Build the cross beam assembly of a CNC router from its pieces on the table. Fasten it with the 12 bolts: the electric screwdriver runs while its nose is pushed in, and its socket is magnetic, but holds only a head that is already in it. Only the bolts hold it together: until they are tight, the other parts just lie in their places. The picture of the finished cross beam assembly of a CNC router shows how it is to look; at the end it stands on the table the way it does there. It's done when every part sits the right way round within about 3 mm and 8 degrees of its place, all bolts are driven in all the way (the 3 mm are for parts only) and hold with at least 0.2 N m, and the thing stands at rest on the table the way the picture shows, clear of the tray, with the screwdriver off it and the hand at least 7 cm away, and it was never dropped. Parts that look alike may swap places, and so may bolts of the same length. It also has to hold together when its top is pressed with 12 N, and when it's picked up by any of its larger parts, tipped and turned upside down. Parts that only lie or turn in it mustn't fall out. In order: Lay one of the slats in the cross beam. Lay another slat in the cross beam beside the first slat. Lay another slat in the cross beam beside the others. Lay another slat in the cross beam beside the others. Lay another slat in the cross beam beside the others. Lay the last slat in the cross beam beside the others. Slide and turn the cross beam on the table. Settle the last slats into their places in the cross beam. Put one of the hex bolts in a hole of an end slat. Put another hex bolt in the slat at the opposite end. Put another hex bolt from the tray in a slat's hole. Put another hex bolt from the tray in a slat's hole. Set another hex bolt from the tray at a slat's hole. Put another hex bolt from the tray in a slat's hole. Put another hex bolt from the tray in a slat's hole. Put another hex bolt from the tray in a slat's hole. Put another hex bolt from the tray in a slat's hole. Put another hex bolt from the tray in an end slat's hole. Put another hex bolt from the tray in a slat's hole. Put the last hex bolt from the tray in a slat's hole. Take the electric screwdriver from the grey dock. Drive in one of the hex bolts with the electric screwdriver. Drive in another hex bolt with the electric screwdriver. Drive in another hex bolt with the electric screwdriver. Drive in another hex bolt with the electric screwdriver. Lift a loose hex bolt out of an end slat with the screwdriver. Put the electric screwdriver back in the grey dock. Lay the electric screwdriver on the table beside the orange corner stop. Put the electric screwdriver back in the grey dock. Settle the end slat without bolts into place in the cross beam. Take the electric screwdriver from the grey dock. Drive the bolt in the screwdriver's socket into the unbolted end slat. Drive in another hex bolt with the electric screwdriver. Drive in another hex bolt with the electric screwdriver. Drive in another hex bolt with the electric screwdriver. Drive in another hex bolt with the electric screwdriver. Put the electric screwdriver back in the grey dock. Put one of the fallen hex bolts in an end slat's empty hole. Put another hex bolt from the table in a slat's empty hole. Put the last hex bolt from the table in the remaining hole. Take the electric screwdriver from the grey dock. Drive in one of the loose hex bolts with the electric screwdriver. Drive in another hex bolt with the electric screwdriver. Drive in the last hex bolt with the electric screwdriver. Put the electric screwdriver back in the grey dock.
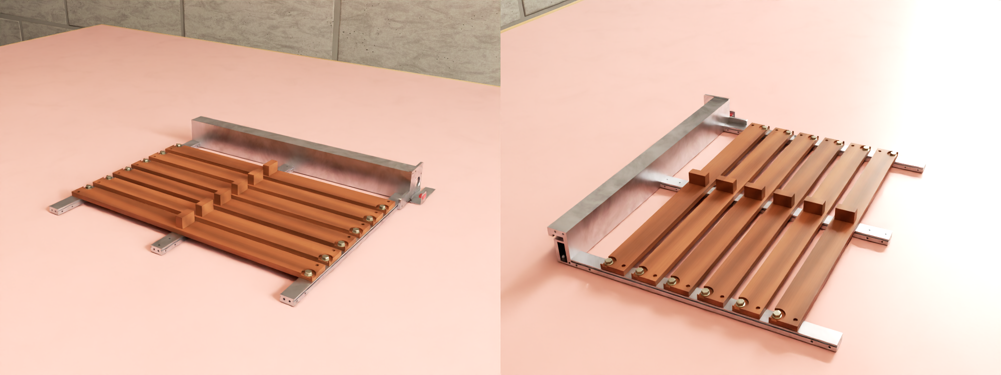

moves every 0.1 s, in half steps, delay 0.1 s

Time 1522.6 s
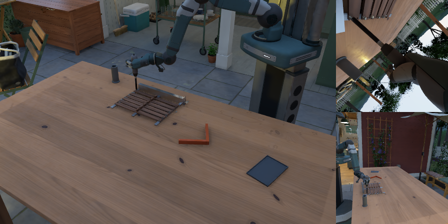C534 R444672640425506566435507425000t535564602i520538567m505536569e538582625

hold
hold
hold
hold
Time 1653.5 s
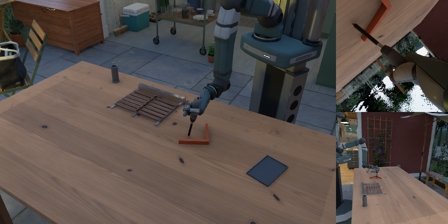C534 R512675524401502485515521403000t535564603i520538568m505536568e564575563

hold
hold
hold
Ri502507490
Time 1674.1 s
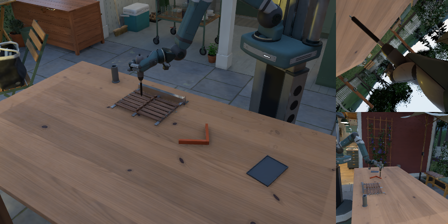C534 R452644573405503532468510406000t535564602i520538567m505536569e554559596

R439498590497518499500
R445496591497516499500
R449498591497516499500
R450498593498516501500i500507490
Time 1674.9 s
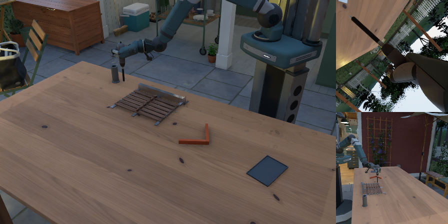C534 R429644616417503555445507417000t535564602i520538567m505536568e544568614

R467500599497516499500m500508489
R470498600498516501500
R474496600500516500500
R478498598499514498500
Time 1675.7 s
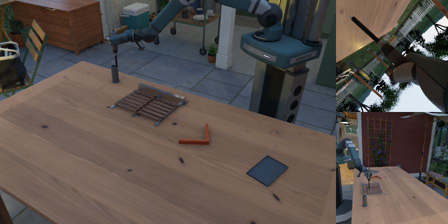C534 R418644657430504571429506430000t535564602i520538567m505536568e541577630

R494500574497510499500
R493496563499508498500i501508491
R495498550500506500500
R497498536500504500500
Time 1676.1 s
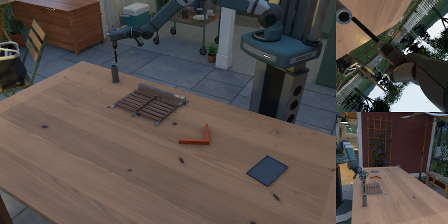C534 R417644673435504576424506435000t535564602i520538567m505536568e540582636

R500498521
hold
R502500499497500499500
hold
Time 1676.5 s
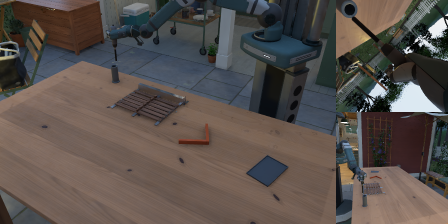C534 R416644677436503577423506436000t535564602i520538567m505536568e540584638

R500498500
hold
hold
hold
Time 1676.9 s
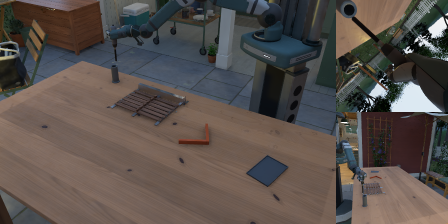C534 R416644677437504577423506436000t535564602i520538567m505536568e540583638

hold
Rm501508489
hold
hold
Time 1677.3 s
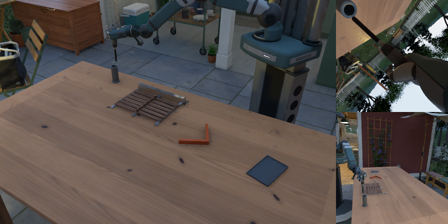C534 R416644677437504577423506436000t535564602i520538567m506536568e540583638

Rm500508489
hold
Ri500507491
hold
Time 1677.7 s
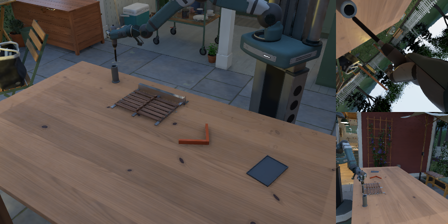C534 R416644677437504577423506436000t535564602i520538567m506536568e540583638

hold
hold
hold
Rm499508489
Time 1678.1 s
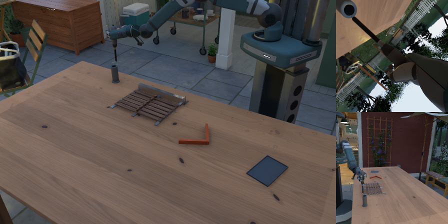C534 R416644677437504577423506436000t535564602i520538567m506536568e540583638

hold
hold
hold
hold
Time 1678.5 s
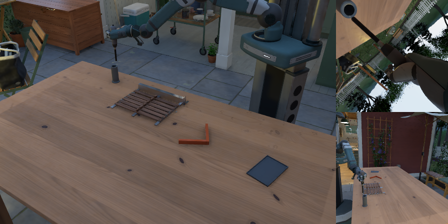C534 R416644677437504577423506436000t535564602i520538567m505536568e540583638

hold
hold
hold
Rm501508490
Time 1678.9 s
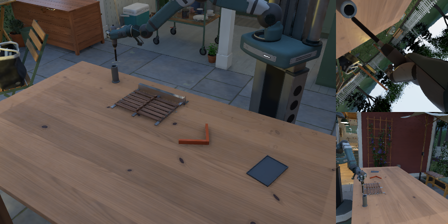C534 R416644677437504577423506436000t535564602i520538567m505536568e540583638

hold
hold
hold
hold
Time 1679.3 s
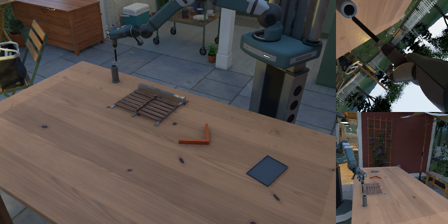C534 R416644677437504577423506436000t535564602i520538567m506536569e540583638

hold
Rm500508489
hold
hold
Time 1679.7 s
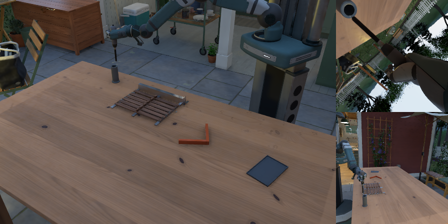C534 R416644677437504577423506436000t535564602i520538567m506536569e540583638

hold
R493504495
R482512487500498500500
R481522485
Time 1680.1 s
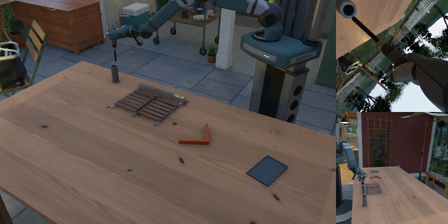C534 R414646676436504577424506436000t535564602i520538567m506536569e539586638

R484532488499498498500
R492534493m499508489
R495530496
R498520496
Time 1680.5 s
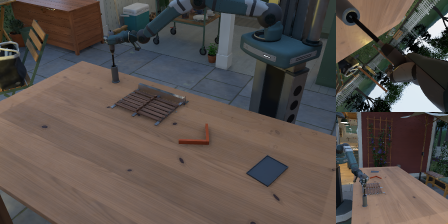C534 R412652674435504576424506435000t535564602i520538567m505536569e538592637

Rm500508489
hold
hold
hold
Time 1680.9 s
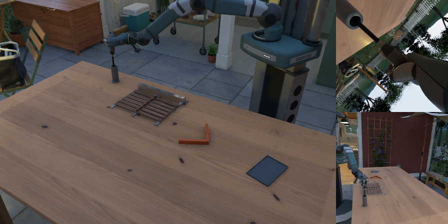C534 R412654674435504576424506435000t535564602i520538567m505536569e537595637

hold
R500500500
R500514500
R500532500
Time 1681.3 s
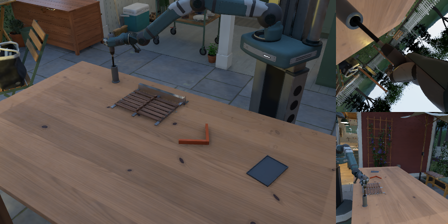C534 R412654674435504576424506435000t535564602i520538567m505536569e537595637

R500544500m501508489
R502548499
R502548499
R501542497
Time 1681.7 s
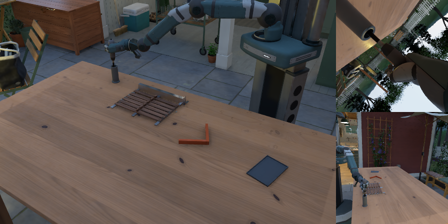C534 R412664674435504576424506435000t535564602i520538567m506536569e537602638

R501532497
R501522497m500508489
hold
R500502500
